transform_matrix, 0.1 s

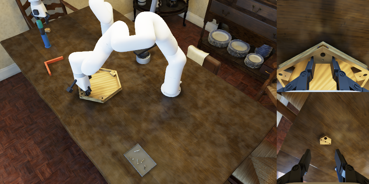R 367 -782 95, 1 1 -100, -64 77 0, 61. L 488 6 37, 0 1 -100, 8 -100 -1, 39. Camera 828 887 1084, -42 -48 -77, -75 66 0
right matrix: -0.771 -0.637 0.008 0.367 -0.637 0.771 0.006 -0.782 -0.010 0.000 -1.000 0.095; gripper: 0.061
left matrix: 0.997 0.080 -0.005 0.488 0.080 -0.997 0.005 0.006 -0.004 -0.006 -1.000 0.037; gripper: 0.039

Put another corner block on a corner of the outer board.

left matrix: 0.997 0.082 -0.003 0.489 0.082 -0.997 0.004 0.006 -0.002 -0.005 -1.000 0.035; gripper: 0.028
